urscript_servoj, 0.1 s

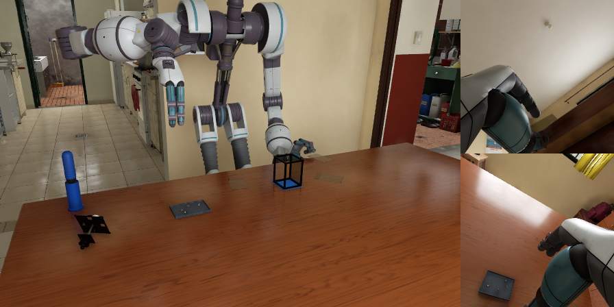R joints 66 80 -46 123 55 -70 53, 625 -422 294, 0 0 -100, 99 -16 0, 119, tips 21 -13 152, 30 130 154, 6 130 155. L joints -12 19 -17 95 32 74 -26, 401 254 0, 99 17 0, 0 0 -100, 14, tips 21 -34 153, 23 -82 155, 8 -55 93. Torso joints 501. Base. Camera 1623 -660 522, -87 36 -33, 38 92 0
servoj([1.1530, 1.3961, -0.8115, 2.1417, 0.9643, -1.2229, 0.9318]) # right
rq_move(0) # right
set_thumb([0.021, -0.013, 0.152]) # right
set_index([0.030, 0.130, 0.154]) # right
set_middle([0.006, 0.130, 0.155]) # right
servoj([-0.2051, 0.3287, -0.2889, 1.6521, 0.5618, 1.2840, -0.4582]) # left
rq_move(225) # left
set_thumb([0.021, -0.034, 0.153]) # left
set_index([0.023, -0.082, 0.155]) # left
set_middle([0.008, -0.055, 0.093]) # left
set_torso([0.501])
set_base([0.000, 0.000, 0.0000])

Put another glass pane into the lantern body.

rq_move(235) # left
set_thumb([0.021, -0.037, 0.153]) # left
set_index([0.023, -0.079, 0.155]) # left
set_base([0.000, 0.000, 0.0001])
